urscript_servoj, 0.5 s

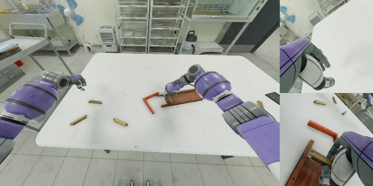R joints 75 31 -43 56 88 -82 -92, 560 -199 799, 7 3 -100, -12 99 2, 6, tips 18 31 106, 18 61 108, 6 45 65, -10 42 57. L joints 56 49 -27 82 37 -52 25, 612 389 839, 13 2 -99, -98 -14 -13, 26, tips 15 -26 125, 20 -67 125, 4 -67 126, -13 -67 122. Torso joints 429. Base. Head 0 50. Camera 164 0 1307, 64 0 -77, 0 -100 0
servoj([1.3085, 0.5473, -0.7482, 0.9709, 1.5406, -1.4286, -1.5991]) # right
rq_move(238) # right
set_thumb([0.018, 0.031, 0.106]) # right
set_index([0.018, 0.061, 0.108]) # right
set_middle([0.006, 0.045, 0.065]) # right
set_ring([-0.010, 0.042, 0.057]) # right
servoj([0.9696, 0.8480, -0.4703, 1.4328, 0.6398, -0.9037, 0.4286]) # left
rq_move(187) # left
set_thumb([0.015, -0.026, 0.125]) # left
set_index([0.020, -0.067, 0.125]) # left
set_middle([0.004, -0.067, 0.126]) # left
set_ring([-0.013, -0.067, 0.122]) # left
set_torso([0.429])
set_base([0.000, 0.000, 0.0000])
set_head([0.0000, 0.8732])

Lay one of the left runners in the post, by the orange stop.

servoj([1.3312, 0.4875, -0.7659, 0.8346, 1.5311, -1.4452, -1.7350]) # right
rq_move(255) # right
set_thumb([0.017, 0.033, 0.105]) # right
set_index([0.019, 0.056, 0.106]) # right
set_middle([0.006, 0.045, 0.064]) # right
set_ring([-0.010, 0.042, 0.058]) # right
servoj([0.9692, 0.8484, -0.4700, 1.4326, 0.6411, -0.9025, 0.4279]) # left
set_thumb([0.015, -0.027, 0.125]) # left
set_index([0.021, -0.068, 0.126]) # left
set_base([0.000, 0.000, -0.0004])
